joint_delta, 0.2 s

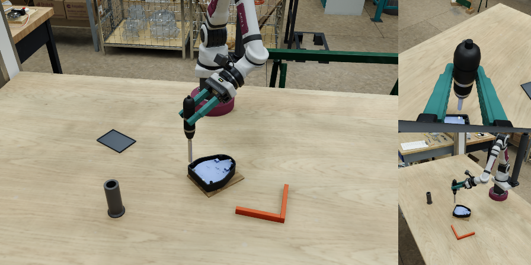R joints -25 22 120 -101 70 -63, 440 -21 239, 56 -67 -48, -77 -64 0, 31. Camera 1242 121 795, -79 -11 -60, -14 99 0

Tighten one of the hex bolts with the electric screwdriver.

R493516512489497529469
